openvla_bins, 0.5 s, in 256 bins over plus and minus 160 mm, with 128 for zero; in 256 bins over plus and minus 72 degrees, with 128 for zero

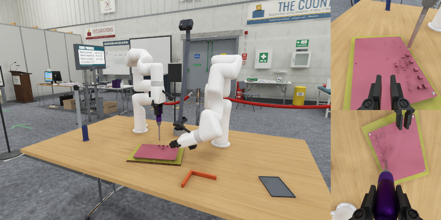R -42 3 1211, 3 97 22, -51 21 -83, 31. L 52 196 1140, -80 35 50, 40 -31 86, 14. Camera 547, -1 -97 -23

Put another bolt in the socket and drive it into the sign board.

132 148 151 128 128 128 0 205 125 83 142 122 89 29
